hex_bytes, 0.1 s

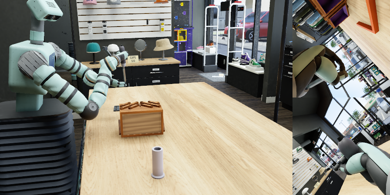R -152 179 1634, -24 -13 96, 97 -9 23, 0, tips 11 45 98, 17 27 97, 5 36 64. L -129 365 1610, 81 18 56, -56 0 83, 0, tips 15 -35 90, 16 -44 92, 6 -36 58. Base. Camera 543, -1 27 96, 100 3 0

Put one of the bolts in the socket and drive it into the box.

8208017FF800800800FFF800800800800800800800800800800800800800800800FFF800800800800800800800800800800800800
